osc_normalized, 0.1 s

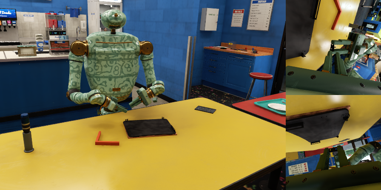R 390 -13 125, -3 87 -50, -100 -1 4, 23. L 384 37 151, 0 -87 -50, 0 -50 87, 8. Base. Camera 1709 -414 661, -89 35 -30, 36 93 3

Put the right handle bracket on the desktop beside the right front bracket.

[0.000, 0.000, 0.000, 0.000, 0.000, 0.000, 1.00, 0.002, -0.019, -0.013, 0.001, 0.022, 0.012, 0.83, 0.000, 0.000, 0.000]
